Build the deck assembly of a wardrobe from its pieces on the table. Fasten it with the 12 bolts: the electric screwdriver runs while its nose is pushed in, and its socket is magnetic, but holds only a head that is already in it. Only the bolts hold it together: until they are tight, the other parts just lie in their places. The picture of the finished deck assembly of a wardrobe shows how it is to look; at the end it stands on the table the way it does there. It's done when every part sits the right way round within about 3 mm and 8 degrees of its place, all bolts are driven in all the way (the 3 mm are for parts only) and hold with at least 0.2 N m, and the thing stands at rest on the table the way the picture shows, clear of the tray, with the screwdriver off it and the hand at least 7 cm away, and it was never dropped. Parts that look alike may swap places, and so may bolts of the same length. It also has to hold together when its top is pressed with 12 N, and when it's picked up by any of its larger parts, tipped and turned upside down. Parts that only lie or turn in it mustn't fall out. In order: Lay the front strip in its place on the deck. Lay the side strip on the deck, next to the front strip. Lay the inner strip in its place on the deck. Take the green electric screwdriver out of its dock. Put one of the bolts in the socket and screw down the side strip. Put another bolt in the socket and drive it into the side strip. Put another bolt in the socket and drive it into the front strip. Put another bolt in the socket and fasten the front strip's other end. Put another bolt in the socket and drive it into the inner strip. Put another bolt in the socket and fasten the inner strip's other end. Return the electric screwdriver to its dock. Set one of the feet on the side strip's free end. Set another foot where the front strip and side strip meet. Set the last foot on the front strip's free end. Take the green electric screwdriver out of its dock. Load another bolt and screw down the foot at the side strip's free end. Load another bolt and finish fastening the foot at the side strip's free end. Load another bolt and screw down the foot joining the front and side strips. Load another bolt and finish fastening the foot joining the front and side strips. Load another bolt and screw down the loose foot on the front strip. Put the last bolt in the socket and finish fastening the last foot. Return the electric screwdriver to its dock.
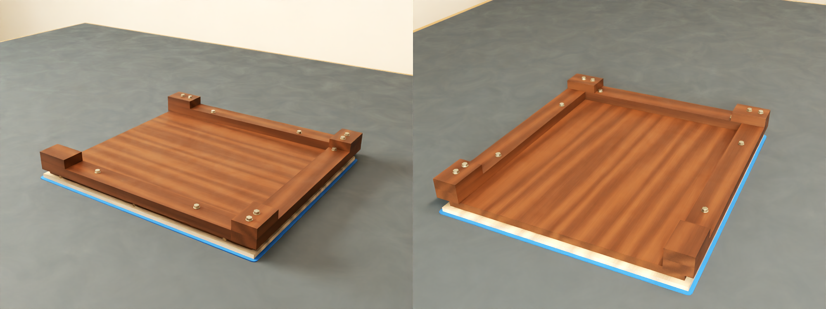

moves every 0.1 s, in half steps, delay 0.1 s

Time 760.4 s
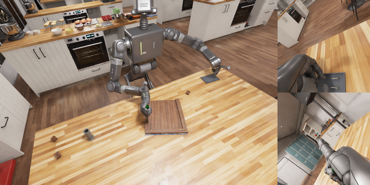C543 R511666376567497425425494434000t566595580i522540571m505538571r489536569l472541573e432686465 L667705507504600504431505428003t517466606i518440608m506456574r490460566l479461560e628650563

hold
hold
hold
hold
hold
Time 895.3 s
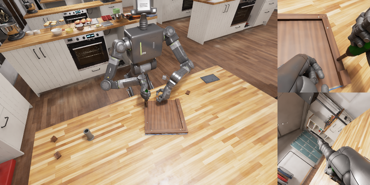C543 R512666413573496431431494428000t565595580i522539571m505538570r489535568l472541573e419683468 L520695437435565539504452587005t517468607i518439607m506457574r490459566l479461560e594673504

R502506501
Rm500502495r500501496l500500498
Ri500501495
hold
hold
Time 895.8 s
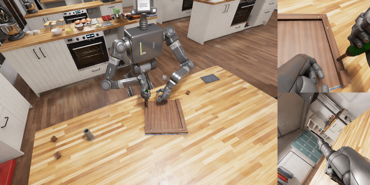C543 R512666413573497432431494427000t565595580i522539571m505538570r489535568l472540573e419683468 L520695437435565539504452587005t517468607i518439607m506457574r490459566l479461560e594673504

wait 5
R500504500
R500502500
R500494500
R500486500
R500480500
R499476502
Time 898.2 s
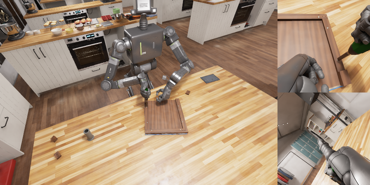C543 R512662413573496431431494428000t565595580i522539570m505538570r489535568l472540572e420683467 L520695437435565539504451587005t517468607i518439607m506457574r490459566l479461560e594673504

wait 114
R501494503
R499484502
R500468500
R500446500
R502430501e516492474
R501434503
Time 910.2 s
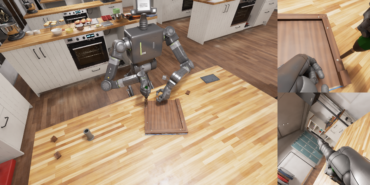C543 R512656413573496431431494428000t565595580i522539570m505538570r489535568l472540572e421682466 L520695437435565539504451587005t517468607i518439607m506457574r490459566l479461560e594673504

R499448502
R499472502
hold
R501496503
hold
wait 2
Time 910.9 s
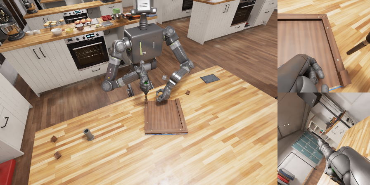C543 R511647413572496431431494428000t565595580i522539570m505538570r489535568l472540572e423681462 L520695437435565539504451587005t517468607i518439607m506457574r490459566l479461560e594673504

hold
B501496498
B502487492
B503475484
B504463477
B505452471
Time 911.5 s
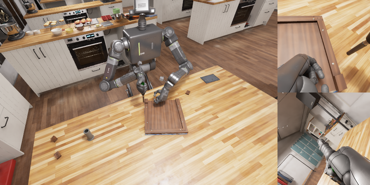C543 R503647409570496429429494430000t565595580i522539570m505538570r489535568l472540572e418681462 L513695433436565541506452587005t517468607i518439607m506457574r490459566l479461560e589673499

B506445466
B506440463
B507438462
B507438462
B506441463
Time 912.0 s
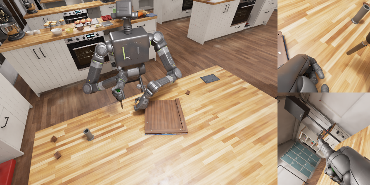C543 R461648395561496421421494439000t565595580i522539570m505538570r489535568l472540572e385681458 L473695418442565549517451586005t517468607i518439607m506457574r490459566l479461560e560673475

B505446466
B505455472
B504465479
B503476486
B501489493
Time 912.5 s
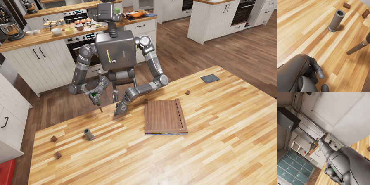C543 R426648388553496415415495448000t565595580i522539570m505538570r489535568l472540572e355681459 L440695409447565554526451583005t517468607i518439607m506457574r490459566l479461560e531673457

hold
hold
hold
hold
hold
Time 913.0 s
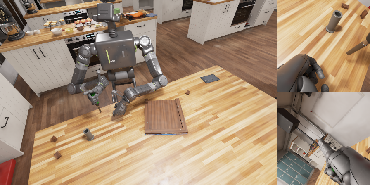C543 R425647388552496415415494448000t565595580i522539570m505538570r489535568l472540572e352681459 L439695409447565555527452583005t517468607i518439607m506457574r490459566l479461560e528673455

hold
hold
hold
hold
hold
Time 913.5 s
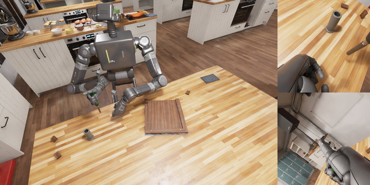C543 R424648388552496415415494448000t565595580i522539570m505538570r489535568l472540572e352681460 L439695409448565555526451583005t517468607i518439607m506457574r490459566l479461560e528673455

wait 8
R500498500 L501498498
R496496489 L498496486501498503500
R489494475502502501500 L493490468501496503500
R479490451502504501500 L483484442502492505500
R470488431502506501500 L475478420504488506500
R462486419499508502500 L475476407505486509500
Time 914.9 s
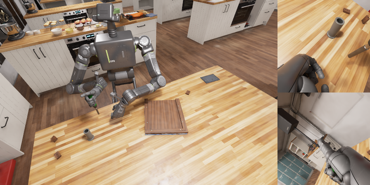C543 R421647382550496414414495450000t565595580i522539570m505538570r489535568l472540572e351680458 L437693401444563554525451584005t517468607i518439607m506457574r490459566l479461560e525671452

R460486414501508503500 L478476409503488508500
R459484413501508503500 L484480429501490507500
R460482414502508501500e494472464 L488486455500492504500
R461484418502508501500 L494492480
R465486429502508501500 L500496496500498500500
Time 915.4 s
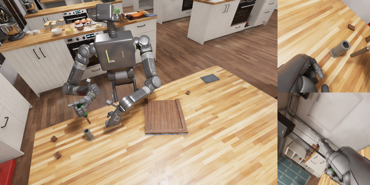C543 R411644360545496411411494455000t565595580i522539570m505538570r489535568l472540572e349674450 L431689384437559551521450584005t517468607i518439607m506457574r490459566l479461560e514665443

R474490446501506503500
R485490467
R494494484
R497494497500502500500
R501496503
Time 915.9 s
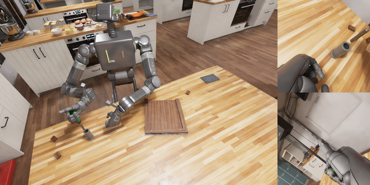C543 R406643350542497409409493458000t565595580i522539570m505538570r489535568l472540572e349671446 L431689383436559550520450584005t517468607i518439607m506457574r490459566l479461560e513664443

hold
R503498503502500501500
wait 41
R503496503
R506498505
R511504509499500502500
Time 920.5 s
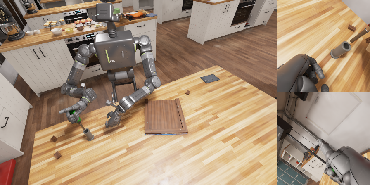C543 R406643350541497409409494459000t565595580i522539570m505538570r489535568l472540572e349671446 L431689384436559550520450584005t517468607i518439607m506457574r490459566l479461560e513664443

R512518512
R510528511
R506532507e498506510
R504532506501500503500
R501532503
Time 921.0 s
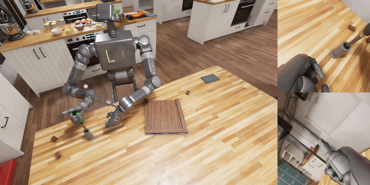C543 R408648352541496409409493459000t565595580i522539570m505538570r489535568l472540572e350673448 L431689384436559550520450584005t517468607i518439607m506457574r490459566l479461560e513664443

R503536503
R503544503
R503552503
R503552503
R501548503
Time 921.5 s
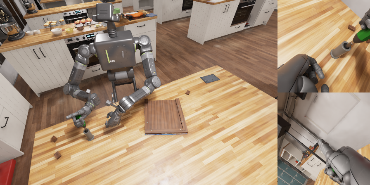C543 R408658352541497409409492459000t565595580i522539570m505538570r489535568l472540572e350676451 L431689384436559550520450584005t517468607i518439607m506457574r490459566l479461560e513664443

R501536503
R501522503
R503508503
hold
hold
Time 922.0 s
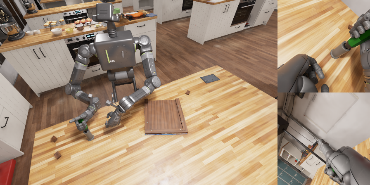C543 R408666352542497409409492459000t565595580i522539570m505538570r489535568l472540572e352678454 L431689384436559550520450584005t517468607i518439607m506457574r490459566l479461560e513664443

hold
hold
R502496501
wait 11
R500498500
R498500499
R498504499
R500504500
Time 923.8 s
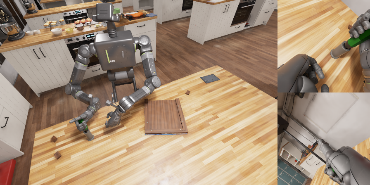C543 R408667352542497409409492459000t565595580i522539570m505538570r489535568l472540572e352678453 L431689384436559550520450584005t517468607i518439607m506457574r490459566l479461560e513664443

R504506502
R503506503
R503508503
R501496503
hold
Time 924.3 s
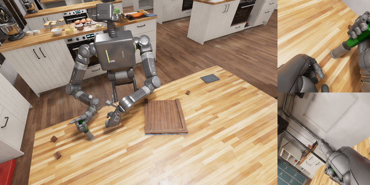C543 R408668352541496409409492459000t565595580i522539570m505538570r489535568l472540572e352678454 L431689384436559550520450584005t517468607i518439607m506457574r490459566l479461560e513664443

hold
Rl500500498
hold
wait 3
R502498501500500500500i500501497m500502497r500501497l500500499
Ri500506509m500506511r500506511l500503504
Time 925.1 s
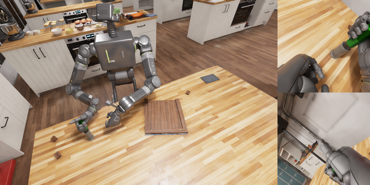C543 R408668352541497409409492459000t565595580i522539570m505538570r489535568l472540572e352678454 L431689384436559550520450584005t517468607i518439607m506457574r490459566l479461560e513664443

Ri501521524m500525533r499522528l498515514
Rt499500500i501535531m499542538r498537535l497524517
Ri501534525m500537528r498538526l496526513
Ri501522509m500526511r499521510l498516506
Ri501512503m500511503r499511503
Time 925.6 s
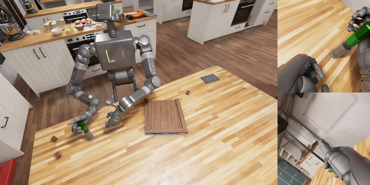C543 R408668351541497409409493459000t564596580i523569602m505573608r487567603l469562590e352678454 L431689384436559550520450584005t517468607i518439607m506457574r490459566l479461560e513664443

Rr500504501
Ri500503502
hold
hold
hold
hold
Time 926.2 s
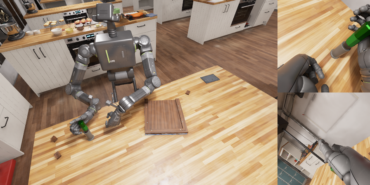C543 R408668351541497409409492459000t564595580i523581605m505584611r487578606l469568591e352678454 L431689384436559550520450584005t517468607i518439607m506457574r490459566l479461560e513664443

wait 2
R499496502
R495496502
R486496502
R475496502
R464494501
R454494499
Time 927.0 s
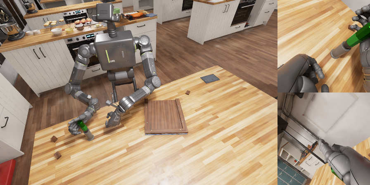C543 R405668351541497409409493459000t564595580i523581605m505584611r487578606l469568591e350677455 L431689384436559550520450584005t517468607i518439607m506457574r490459566l479461560e513664443

R448494503
R444494512
R446496530
R453498553
R468502574e447474548
